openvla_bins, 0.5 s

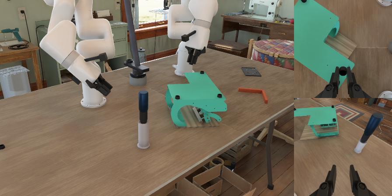R -164 -40 1061, 73 63 25, -6 43 -90, 31. L 220 -193 1323, -24 94 23, -64 -33 69, 17. Camera 616, 0 -90 -43

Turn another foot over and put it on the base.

45 162 112 136 148 187 89 118 141 147 162 146 91 32
